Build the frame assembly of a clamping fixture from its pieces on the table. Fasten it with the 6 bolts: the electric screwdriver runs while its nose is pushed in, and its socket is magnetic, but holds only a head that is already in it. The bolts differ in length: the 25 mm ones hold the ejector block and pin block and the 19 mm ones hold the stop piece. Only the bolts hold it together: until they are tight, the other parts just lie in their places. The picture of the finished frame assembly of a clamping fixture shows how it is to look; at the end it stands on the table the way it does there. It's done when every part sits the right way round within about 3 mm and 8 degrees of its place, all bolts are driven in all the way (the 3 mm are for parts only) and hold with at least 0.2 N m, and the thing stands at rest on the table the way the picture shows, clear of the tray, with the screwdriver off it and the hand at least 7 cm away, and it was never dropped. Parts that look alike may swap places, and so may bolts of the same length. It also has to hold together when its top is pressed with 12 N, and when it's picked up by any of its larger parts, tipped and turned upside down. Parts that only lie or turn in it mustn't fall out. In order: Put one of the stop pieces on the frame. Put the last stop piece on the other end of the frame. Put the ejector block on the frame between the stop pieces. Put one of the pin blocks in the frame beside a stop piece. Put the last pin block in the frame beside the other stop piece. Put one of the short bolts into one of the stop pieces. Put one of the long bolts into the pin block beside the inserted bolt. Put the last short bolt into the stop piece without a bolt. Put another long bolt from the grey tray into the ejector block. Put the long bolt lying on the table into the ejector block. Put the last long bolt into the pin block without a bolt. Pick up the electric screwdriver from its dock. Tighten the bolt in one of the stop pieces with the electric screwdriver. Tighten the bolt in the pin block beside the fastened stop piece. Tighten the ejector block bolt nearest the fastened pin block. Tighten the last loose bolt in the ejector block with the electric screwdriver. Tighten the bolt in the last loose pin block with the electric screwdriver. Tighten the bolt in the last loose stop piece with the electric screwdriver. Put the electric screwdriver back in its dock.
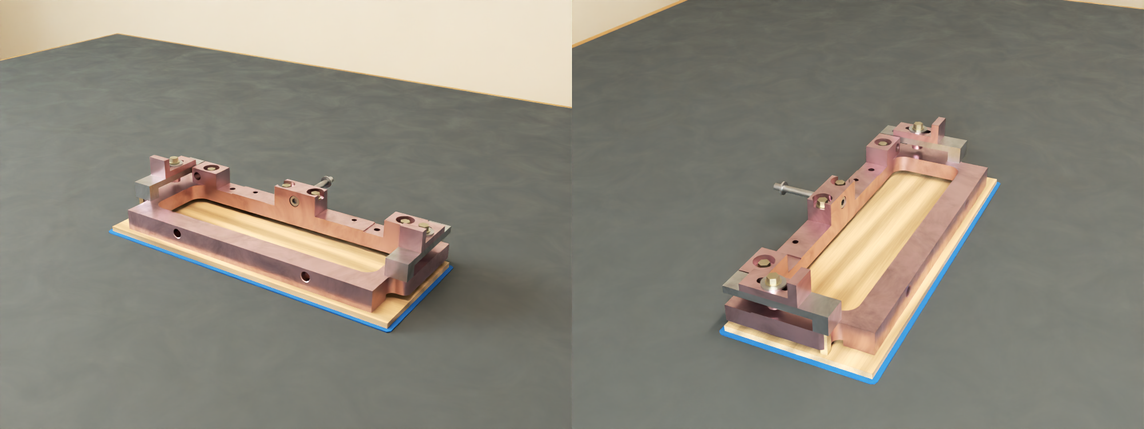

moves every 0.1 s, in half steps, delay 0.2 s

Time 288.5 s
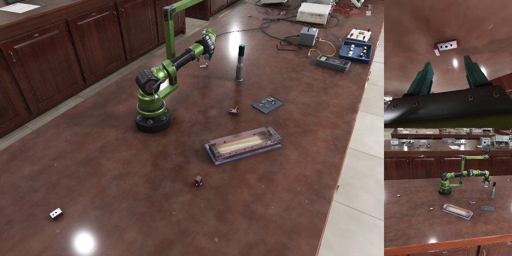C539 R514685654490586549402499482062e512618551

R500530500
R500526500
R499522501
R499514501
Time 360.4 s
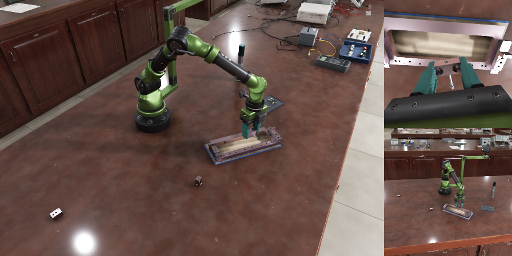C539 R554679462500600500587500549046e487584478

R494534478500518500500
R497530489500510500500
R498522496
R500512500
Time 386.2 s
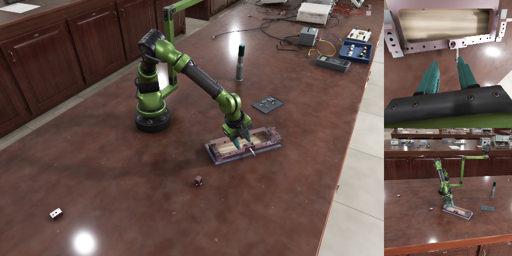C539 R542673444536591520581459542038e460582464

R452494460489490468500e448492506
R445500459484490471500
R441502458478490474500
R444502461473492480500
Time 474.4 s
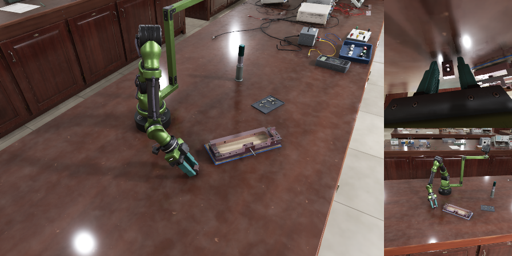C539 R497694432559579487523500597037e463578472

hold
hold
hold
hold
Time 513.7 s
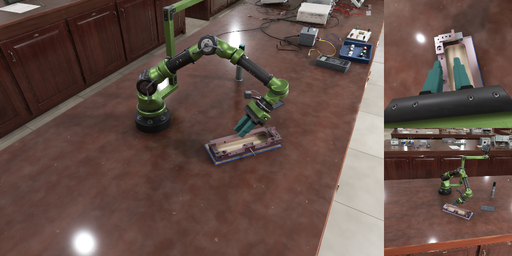C539 R545671463440578480469500595024e514600507

R572500587508500474500
R566504590508500474500
R561504590508500474500
R556504595509502476500e495496534
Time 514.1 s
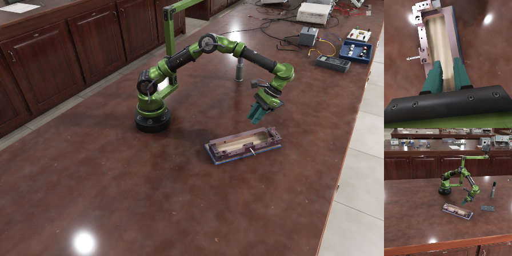C539 R559670479454587485470500595024e514600511

R551504598509502476500
R544508599508500477500
R537512598508500477500
R534514598508500477500
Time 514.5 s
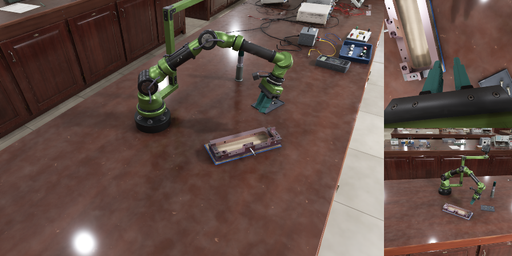C539 R571672503472596491470500595024e513598519

R532518597508500477500
R528526598508502477500
R521534594506502479500
R514538584507500481500
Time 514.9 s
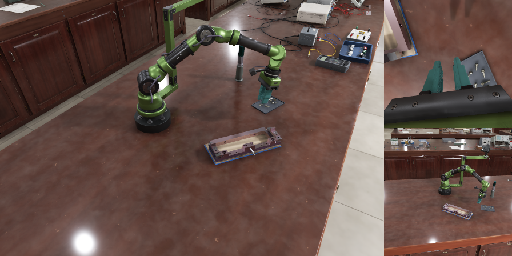C539 R578675522486599496471500596024e511597525

R508540568505500486500
R503538547504500490500
R499530524
R499520507
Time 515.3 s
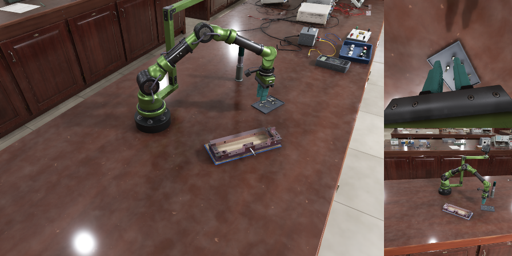C539 R580683538499600500471500596024e509597531

R499510501
R499502499
hold
hold
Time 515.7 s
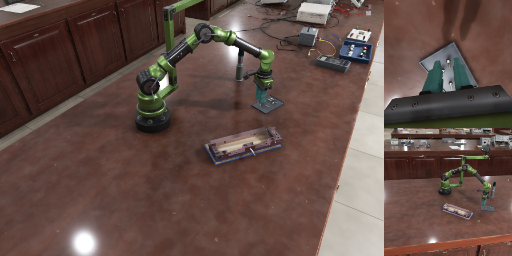C539 R580687540500600501471499596024e509598533

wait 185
R500502500500500500492
R499506501
R499514501
R499522501
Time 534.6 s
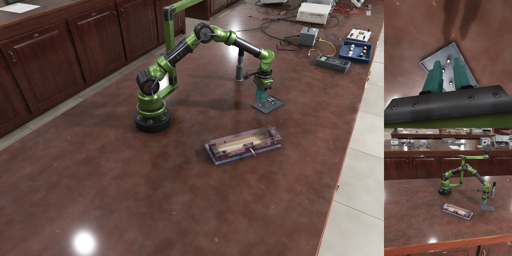C539 R580687540500600501471499596024e509598533

R500526500e505510510
R500526500
R500524500
R501518499
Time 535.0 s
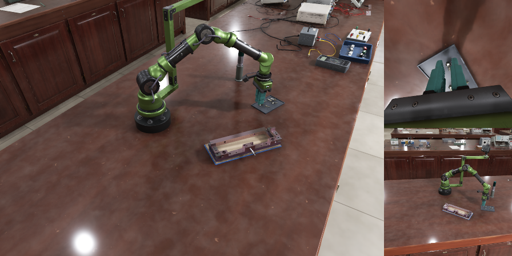C539 R580692540500600501471499596016e511600534

R501514499
R500510500
R500506500
hold
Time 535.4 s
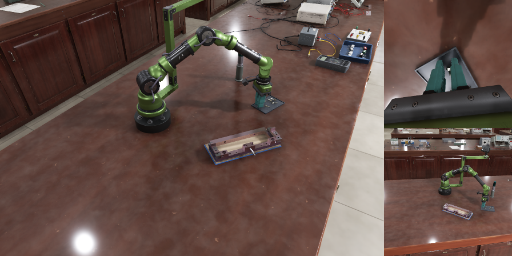C539 R580696540500600501471499596016e512602534

hold
R500500500500500500484
hold
hold
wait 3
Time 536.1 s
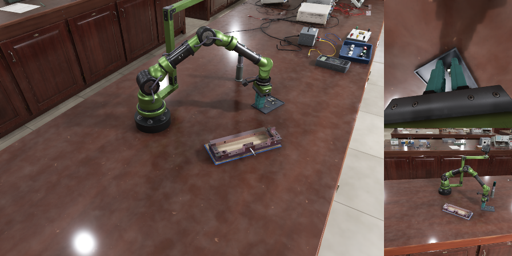C539 R580696540500600501471499596013e512602534

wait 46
R499496501
R499486501
R498468496501502499500
R500448483504508498500
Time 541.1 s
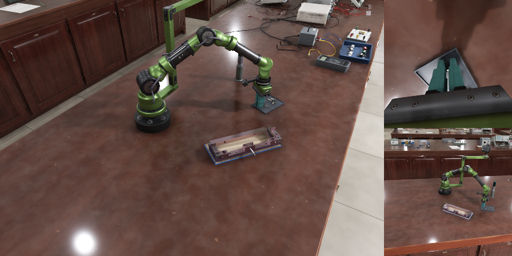C539 R580696540500600501471499596010e512602534

R495438465511516500500
R491440448517524500500
R490448438520528499500
R490462435521530501500
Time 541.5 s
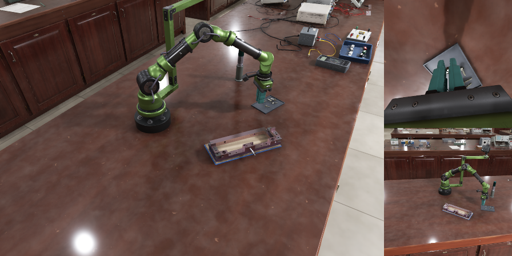C539 R579684535501600506479494598010e507593528

R485472437520532502500
R483474437521532504500
R480476437521530504500
R477482440523528505500
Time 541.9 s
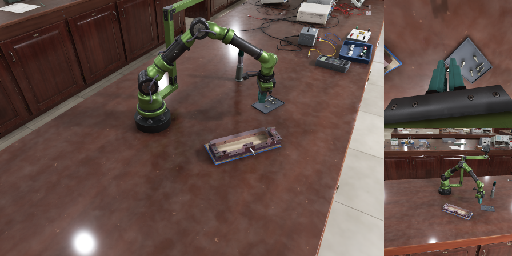C539 R576676521504598521502479598010e503587517

R477486443521528506500
R479486444523530508500
R476486447523528508500
R473488447523528511500
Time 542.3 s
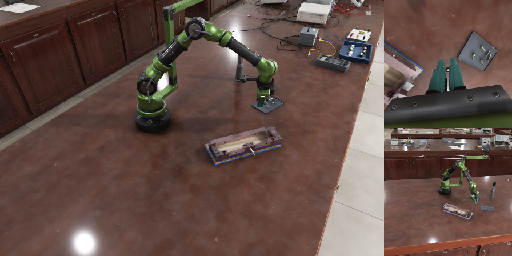C539 R572672509506594534521465591010e501585510

R472490446522528512500e496502469
R470492447522526512500
R469494449524526512500
R467494447524526515500
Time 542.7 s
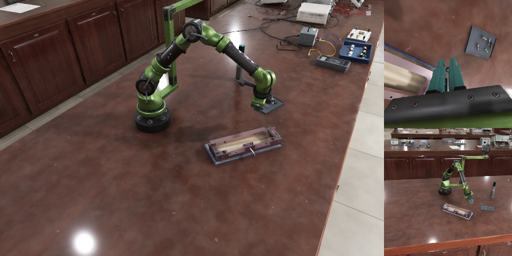C539 R567669498509587548543453577010e500585502

R467494450524524515500
R468492453523524516500
R466492457523524516500
R468494458523522516500
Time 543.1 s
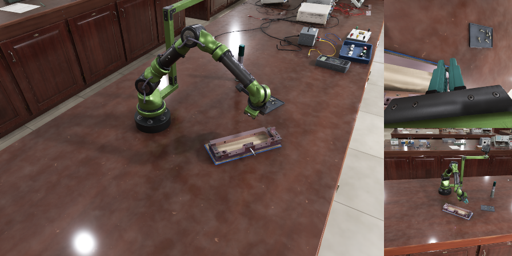C539 R560668486511578562561446558010e499586493

R466498460525520518500
R465500459525520521500
R461498460525520521500
R459498462525518521500
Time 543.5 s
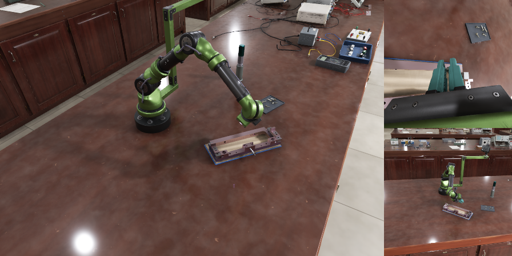C539 R552667476513566574578447534010e498590482

R458500463525518521500
R457500464525518521500
R457502467525516523500
R457502467525514523500
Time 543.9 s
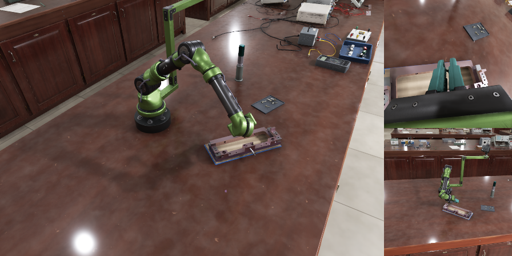C539 R544666468515555582588454515010e496594475

R455502469526512525500
R455504472526512525500
R455506474526512525500
R454508476526510525500
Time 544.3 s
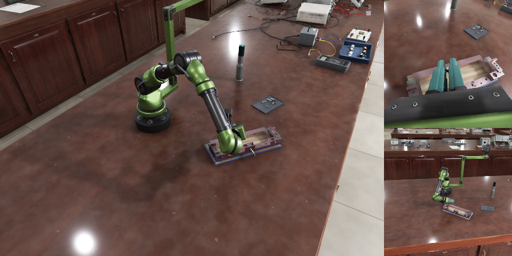C539 R533667460516540590596472495010e492600463

R455510477523508525500
R460514481522508523500e463528457
R466520487520506519500
R473526488516504515500e468532464
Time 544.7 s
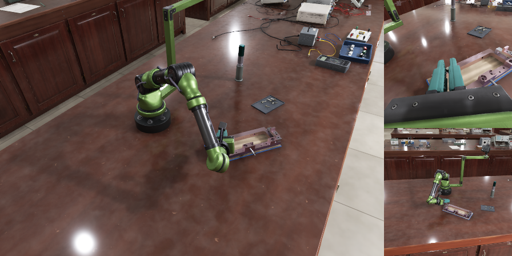C539 R523669455517525595598492485010e485606454

R484526493510502510500
R494522497e488520483
R500516500
hold
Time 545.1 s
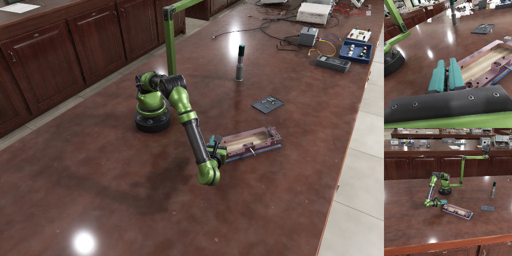C539 R518674453518517597598503482010e480612448

hold
R500500500
hold
hold
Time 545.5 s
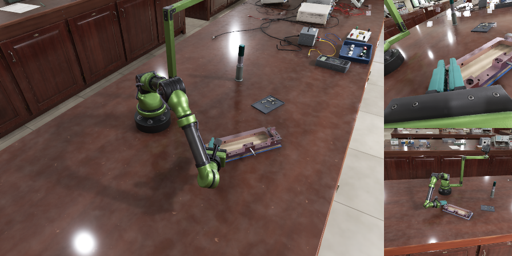C539 R518675453518517597598503482010e480613448

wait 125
R500502500
R501506501
R501508501
R501508501
R501506499
R501504499
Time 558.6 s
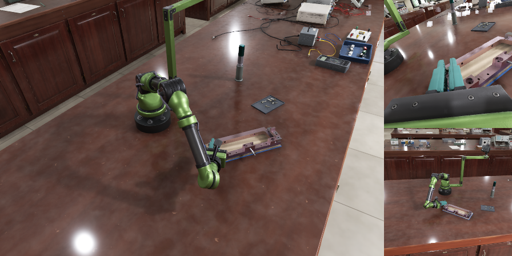C539 R519677454518517597598503482010e481614448

R500502500
R500502503
R501502501
R501502499
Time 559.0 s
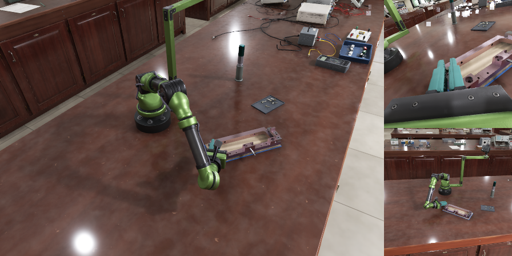C539 R519678454518517597598503482010e481614447

R500502500
R500502500
R500502500
R500502500
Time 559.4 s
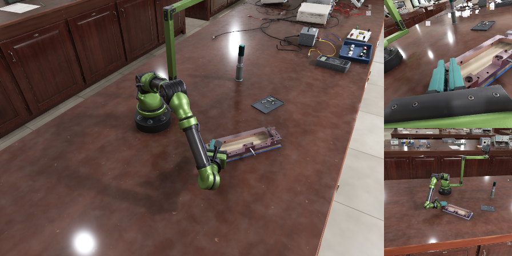C539 R519678453518517597598503482010e481615447

R500504500
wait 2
R499508501
R500510500
R500500500
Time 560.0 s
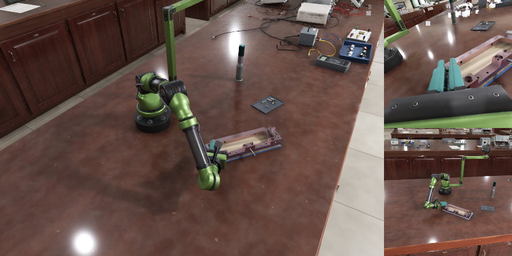C539 R519678453518516597598503481010e481615447

hold
hold
hold
hold
